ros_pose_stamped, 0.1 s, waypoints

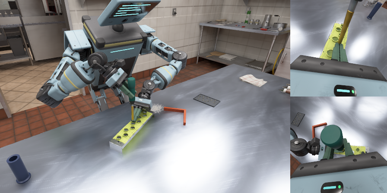R 552 -175 220, 53 47 -71, 66 -75 0, 29. L 543 -166 64, 44 -77 -45, -87 -50 0, 1. Base. Camera 1145 -542 601, -70 52 -49, 60 80 0
right_pose: {position: {x: 0.5523, y: -0.1753, z: 0.2202}, orientation: {x: -0.864, y: -0.327, z: -0.357, w: 0.138}}
right_gripper: {position: 0.0290}
left_pose: {position: {x: 0.5427, y: -0.1660, z: 0.0640}, orientation: {x: 0.738, y: -0.428, z: 0.453, w: 0.261}}
left_gripper: {position: 0.0008}
base: {forward: 0.0000, left: 0.0000, turn_left: 0.000}

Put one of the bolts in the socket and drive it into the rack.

right_pose: {position: {x: 0.5513, y: -0.1755, z: 0.2201}, orientation: {x: -0.823, y: -0.419, z: -0.342, w: 0.175}}
right_gripper: {position: 0.0000}
left_pose: {position: {x: 0.5428, y: -0.1648, z: 0.0603}, orientation: {x: 0.739, y: -0.426, z: 0.451, w: 0.262}}
left_gripper: {position: 0.0000}
base: {forward: 0.0001, left: -0.0003, turn_left: 0.000}
